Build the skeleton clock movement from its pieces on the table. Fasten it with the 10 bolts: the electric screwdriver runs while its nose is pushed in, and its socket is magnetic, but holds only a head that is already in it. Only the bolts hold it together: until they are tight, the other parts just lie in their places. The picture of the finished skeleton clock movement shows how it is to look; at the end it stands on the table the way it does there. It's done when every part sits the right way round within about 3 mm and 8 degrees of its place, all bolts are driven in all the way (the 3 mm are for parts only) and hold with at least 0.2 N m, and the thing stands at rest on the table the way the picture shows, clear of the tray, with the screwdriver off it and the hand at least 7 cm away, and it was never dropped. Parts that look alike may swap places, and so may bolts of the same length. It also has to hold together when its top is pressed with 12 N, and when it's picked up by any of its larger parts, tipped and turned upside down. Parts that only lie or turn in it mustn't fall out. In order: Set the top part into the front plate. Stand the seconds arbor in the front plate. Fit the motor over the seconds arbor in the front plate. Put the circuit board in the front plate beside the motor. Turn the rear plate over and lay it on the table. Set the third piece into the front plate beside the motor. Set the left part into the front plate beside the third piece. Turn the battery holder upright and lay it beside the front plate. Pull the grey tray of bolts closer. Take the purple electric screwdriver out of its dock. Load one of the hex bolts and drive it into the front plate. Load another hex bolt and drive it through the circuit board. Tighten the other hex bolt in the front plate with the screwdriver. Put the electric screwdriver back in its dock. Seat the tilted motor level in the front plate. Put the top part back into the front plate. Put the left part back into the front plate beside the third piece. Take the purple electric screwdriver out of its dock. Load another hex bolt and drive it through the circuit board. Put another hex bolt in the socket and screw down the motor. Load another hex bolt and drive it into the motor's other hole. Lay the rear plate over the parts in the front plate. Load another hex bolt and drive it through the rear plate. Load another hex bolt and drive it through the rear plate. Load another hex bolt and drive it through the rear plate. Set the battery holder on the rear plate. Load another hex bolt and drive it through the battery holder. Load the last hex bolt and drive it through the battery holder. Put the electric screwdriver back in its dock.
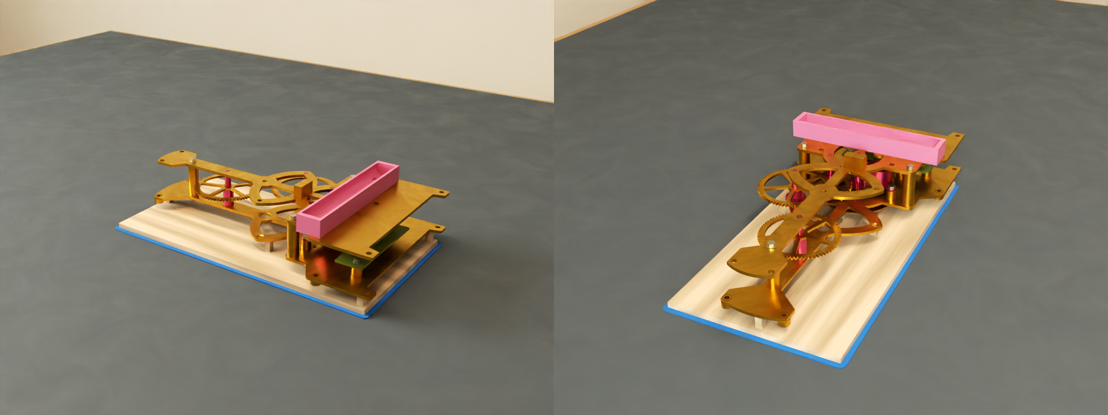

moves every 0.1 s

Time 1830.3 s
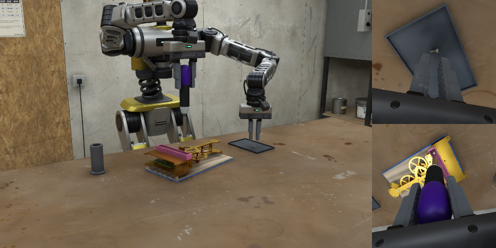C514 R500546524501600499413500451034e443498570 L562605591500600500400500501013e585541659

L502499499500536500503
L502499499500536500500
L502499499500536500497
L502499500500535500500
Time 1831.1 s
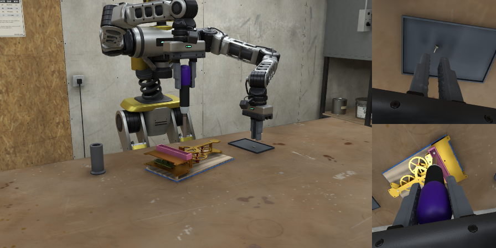C514 R500546524501600499413500451034e443498570 L564604590500600500447500585013e585538658

L500499501500512500503
L500500500500507500500
L500500500500502500497
hold
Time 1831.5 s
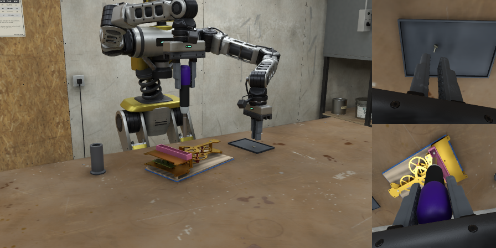C514 R500546524501600499413500451034e443498570 L564604590500600500455500589012e585538659

hold
hold
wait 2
L500500500500500500503
hold
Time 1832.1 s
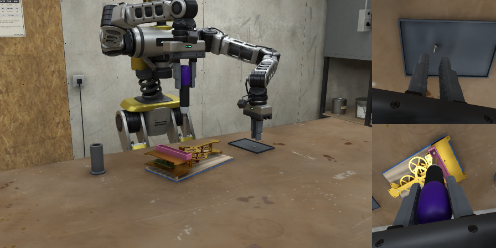C514 R500546524501600499413500451034e443498570 L564604590500600500455500589015e585538659

L500500500500500500497
hold
hold
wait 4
L500500501500500500503
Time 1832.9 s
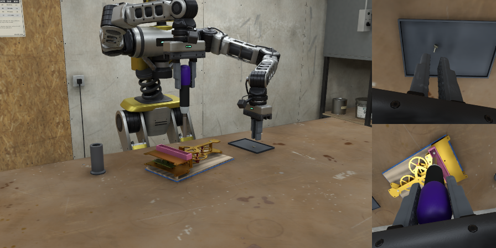C514 R500546524501600499413500451034e443498570 L564604590500600500455500589012e585538659

hold
L500500500500500500497
hold
hold
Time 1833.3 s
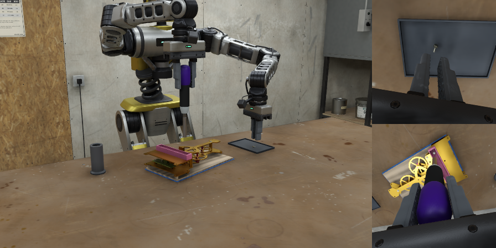C514 R500546524501600499413500451034e443498570 L564604590500600500455500589012e585538659

hold
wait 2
L500500500500500500503
hold
L500500500500500500497
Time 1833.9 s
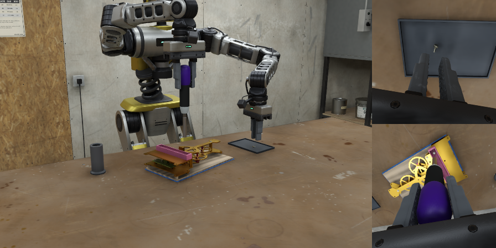C514 R500546524501600499413500451034e443498570 L564604590500600500455500589015e585538658

hold
hold
L500503501
L501511501
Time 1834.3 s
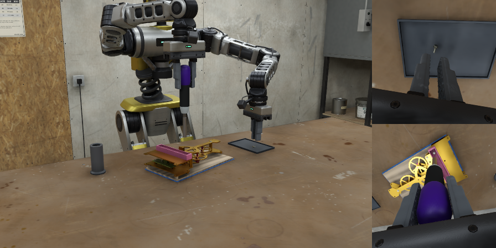C514 R500546524501600499413500451034e443498570 L564605590500600500455500589012e585538658

L501516501
L500515500500500500503
L500511500
L499508500
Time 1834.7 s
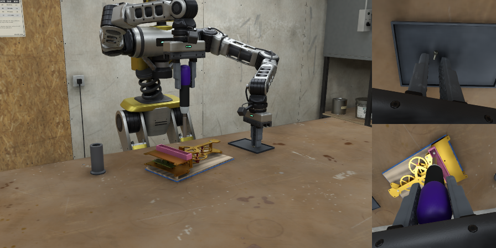C514 R500546524501600499413500451034e443498570 L564611591500600500455500589015e584541658

L500505499500500500497
hold
hold
L500501500500500500497
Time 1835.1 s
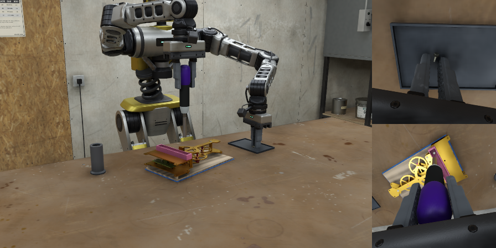C514 R500545524501600499413500451034e443498570 L564612590500600500455500589012e584542658

hold
L500501501500500500497
hold
hold
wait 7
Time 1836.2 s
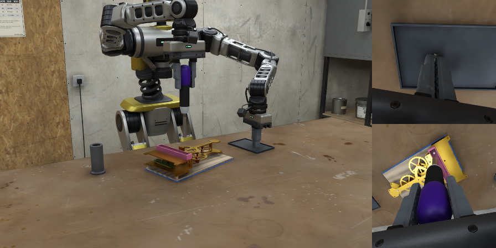C514 R500546524501600499413500451034e443498570 L564612590500600500455500589002e584542658

hold
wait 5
R501499503 L499498500500500501500
R508497514e497492502 L497489500498500505500
R515495526 L493480498496501510500
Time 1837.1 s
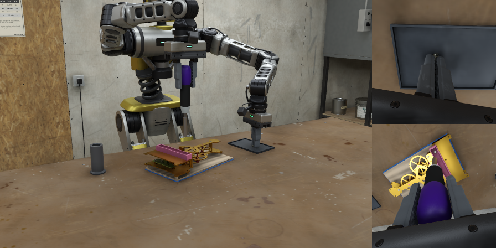C514 R501545527501600499413500451034e443496570 L563610590497600499455500589002e585541659

R521494536 L486480497493502518500
R524495541 L480485496490503525500
R524494543 L478488496489503529500
R523493544 L477488496488502530500
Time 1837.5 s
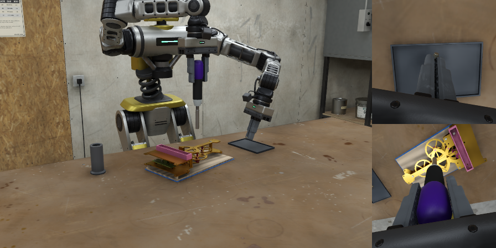C514 R511543543501600498413500451034e443492572 L556603589464592487459497591002e587543667

R524493544 L477488496488502530500
R524493545 L478487496487503530500
R524493544 L478486495487502530500
R523492543e517489512 L478485495487502529500
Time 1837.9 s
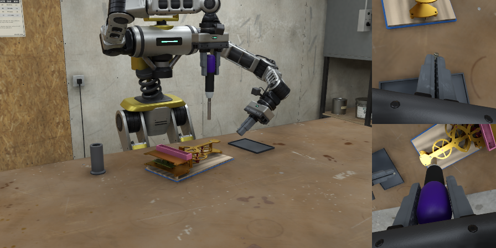C514 R521541563501600498413500451034e449488575 L546597587427564474463497593002e586552673

R522493542 L479485496488502527500
R521495539 L481486496489501525500
R518502532 L481487495491501520500
R513510523 L482490495494501514500
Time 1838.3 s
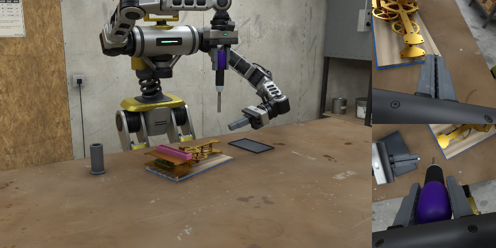C514 R530540579500600498413500451034e457485580 L538591585410529468466499594002e580562673

R508515513 L484493495497500508500
R504514505 L486497496499500503500
R501508501 L492499498
hold
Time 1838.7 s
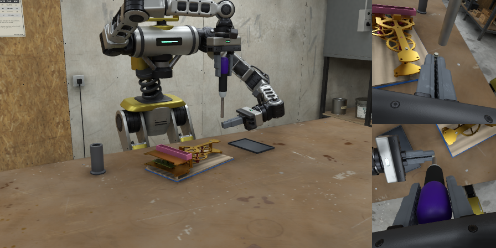C514 R532545583501600499413500451034e459487581 L532589583408521467466500594002e577564672

L500500500500500500500
hold
hold
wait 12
R500501500
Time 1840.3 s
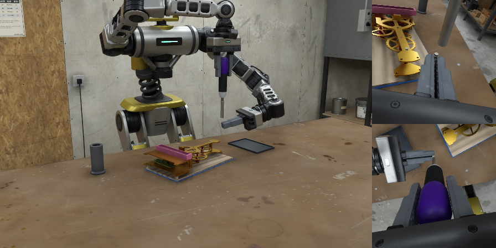C514 R532545583501600499413500451034e459487581 L532589583408521467466500594002e577564672

R501504499
R501506499
R501505500 L501500500
R501505500
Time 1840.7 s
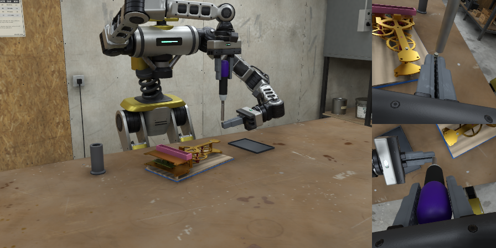C514 R533548583501600499413500451034e460489580 L532589583408521467467500594002e577564672

R500506500
R500507500
R500508500
R500507500 L499497499498500504500
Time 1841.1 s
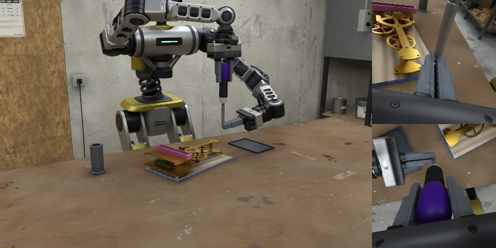C514 R533550582501600499413500451034e460490580 L532590583408522467466499594002e577564672

R501505500 L498496499496500510500
L498495499495500513500
R502503501 L498497499495500514500
L499497499496500510500
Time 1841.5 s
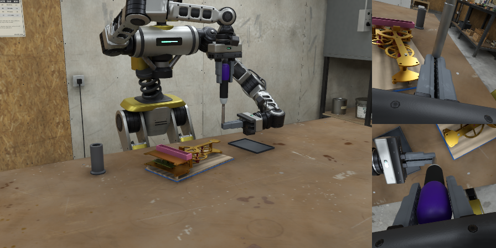C514 R533551582500600499413499451034e461490580 L532590583406503466466500594003e573568670

R499503503 L499497500498500505500
R497502502 L499497500
R496502500
R498503498
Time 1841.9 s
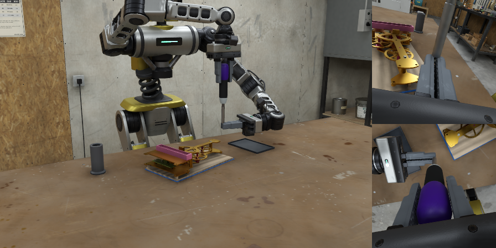C514 R533550583501600498413500451034e460490580 L531589583406500466466500594003e572569669

R499503497
R501504498 L500499500
R503504499
R502503501 L500498500
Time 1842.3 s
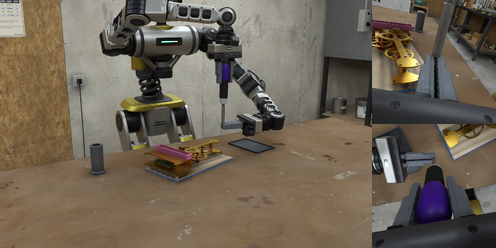C514 R533551582500600499413500450034e461490580 L532590583406501467467500594003e572569669

R500502501
R498499501
R499495502
R499495501
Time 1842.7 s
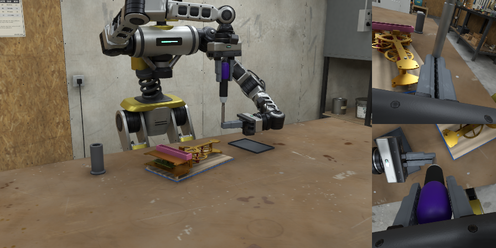C514 R533549582501600498413500451034e460490580 L532589582406500467467500594002e572569669

hold
hold
R500499501
hold
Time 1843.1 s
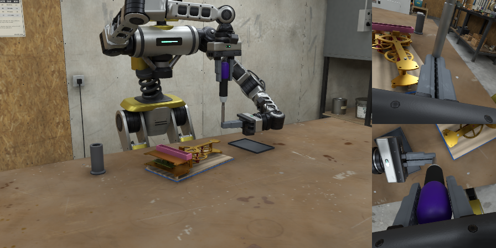C514 R533549582501600498413500451034e460489580 L532589582406500467467500594002e572569669

hold
hold
L500501500500500500518
hold
hold
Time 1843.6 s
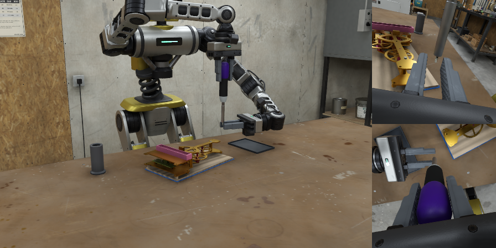C514 R533549582501600499413500451034e460489580 L532589582406500467467500594020e571569669

hold
hold
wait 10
R498494498 L506499503501499499500
R493486495 L518497509502498498500
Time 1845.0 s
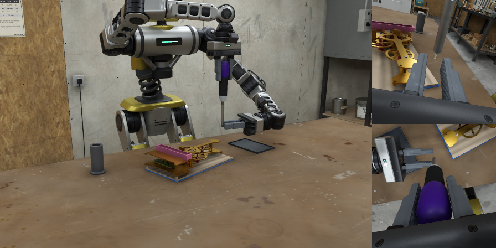C514 R532548582501600499413500451034e460489580 L534589583406501466466499594020e572569670

R486483490 L527491514507495496500
R478490483 L528482517514490492500e533478539
R472497478 L526474519520486488500
R467501475e468498489 L525470523523483486500
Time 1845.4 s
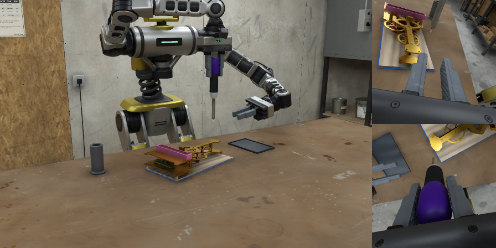C514 R522544574501600499413500451034e451488577 L546580591415523453449484585020e585560685

R465502474 L525468526524481486500
R464503473 L525467527525481486500
R464504472 L526467526525481486500
R465503472 L528466526523478487500
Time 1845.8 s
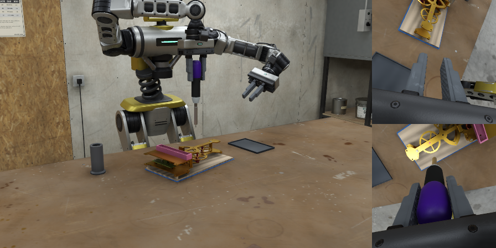C514 R506546562501600499413500451034e436488572 L557566602439558446423472557020e595537703

R466502473 L529466527520476487500
R466502475 L529465527517474487500
R466502476 L528465527515472487500
R468502476 L528465528514471487500
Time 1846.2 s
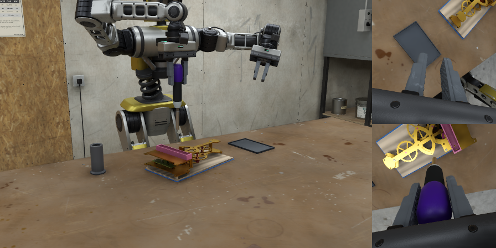C514 R492547551501600499413500451034e423491570 L569551614475580445403481515020e595523713

R471502478e477503501 L528467527513473487500
R475503481 L524471523511477489500
R481503485 L518476519510481491500
R489507490 L513482514508486494500
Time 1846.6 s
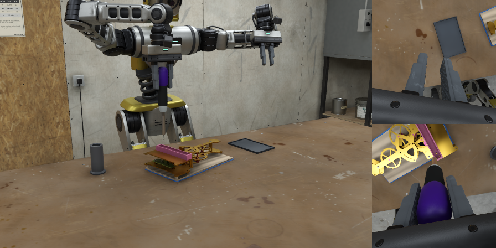C514 R482549543501600499413500451034e415493570 L579539624506589455402497481020e595519713

R495508495 L509488509505490496500
R498505499 L505495504503495498500
hold
hold
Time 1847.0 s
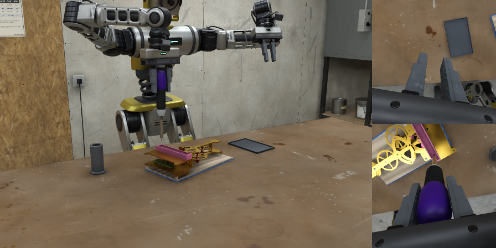C514 R481552542501600499413500451034e414495570 L581537626511590459403500474020e596518710

hold
hold
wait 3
L500500501
hold
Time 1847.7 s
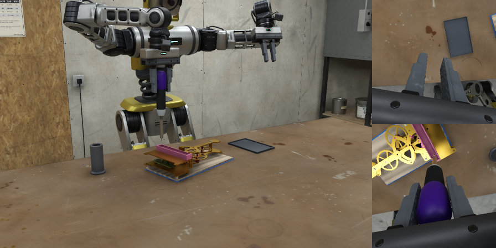C514 R481552542501600499413500451034e414495570 L581537626511591459403500475020e596518710

hold
R500501500
R500508500
R500513500
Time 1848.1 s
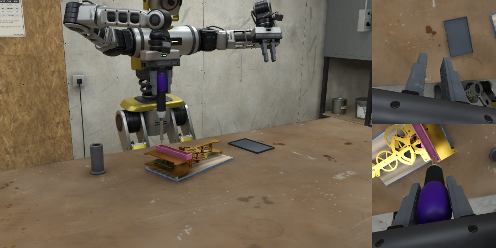C514 R481554542501600498413500451034e414495570 L581537626511591459403500475020e596518710

R500513500
R501509500
R500505500
R501503500
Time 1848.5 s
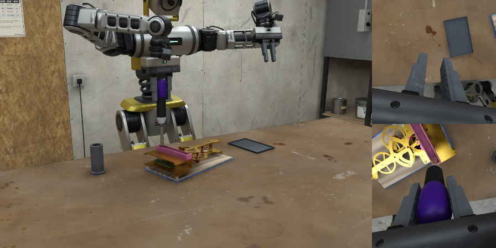C514 R481558542501600499413500451034e414497569 L581537626511591459403500475020e596518710

R501502500
R501502500
R500502501
R499502501
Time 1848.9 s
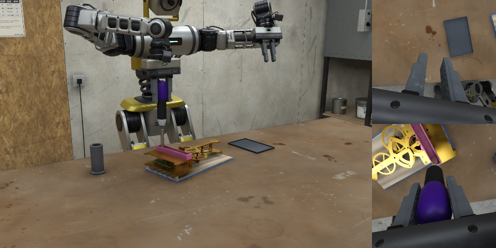C514 R481559542501600499413500451034e414498569 L581537626511591459403500475020e596518710

hold
R500499500
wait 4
R500500500
R501502501
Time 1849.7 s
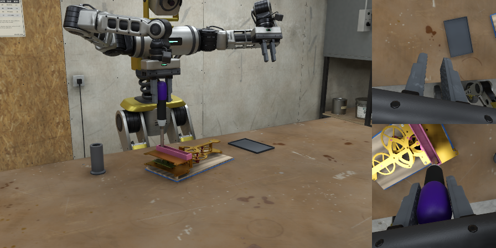C514 R481560542501600499413500451034e414498569 L581537626511591459403500475020e596518710

R500502501
R500501501
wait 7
R500502500
R500503500
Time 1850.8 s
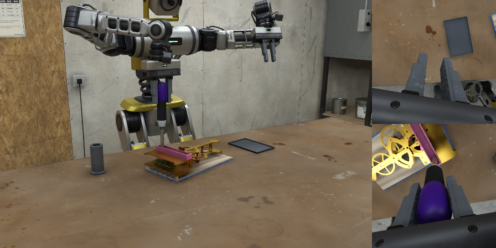C514 R481560542500600498413499451034e414498569 L581537626511591459403500475020e596518710

R500504500
R500505500
R500505500
R500505500
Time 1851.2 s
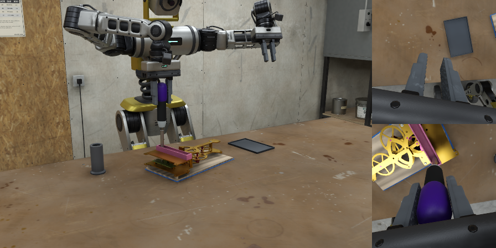C514 R481561542500600498413499451034e414498569 L581537626511591459403500475020e596518710

hold
hold
hold
R500505500
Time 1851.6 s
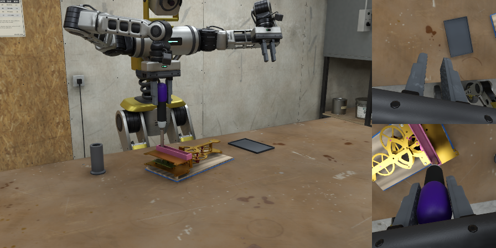C514 R481561542500600498413499451034e414498569 L581537626511591459403500475020e596518710

hold
hold
hold
hold
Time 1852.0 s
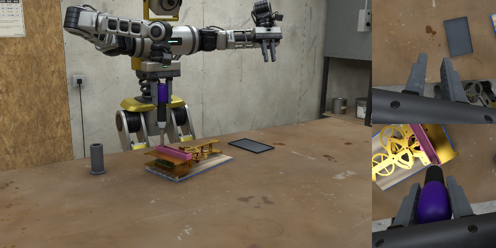C514 R481561542500600498413499451034e414499569 L581537626511591459403500475020e596518710

R501504500
hold
hold
hold
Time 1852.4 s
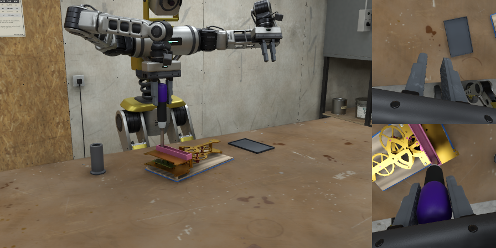C514 R482561542500600498413499451034e414498569 L581537626511591459403500475020e596518710

hold
R500504500
hold
hold
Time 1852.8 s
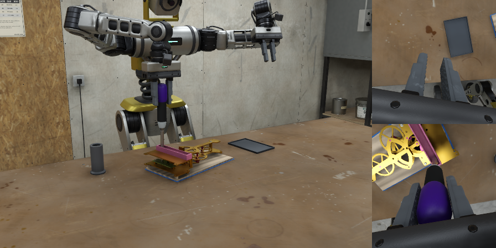C514 R482561542500600498413499451034e414499569 L581537626511591459403500475020e596518710

hold
hold
hold
hold
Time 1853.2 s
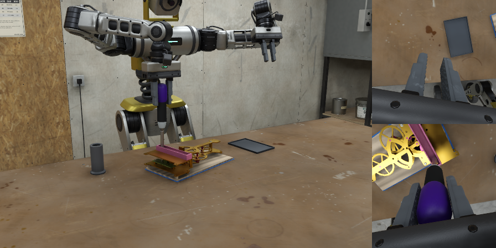C514 R482561542500600498413499451034e414499569 L581537626511591459403500475020e596518710

hold
R500504500
hold
hold
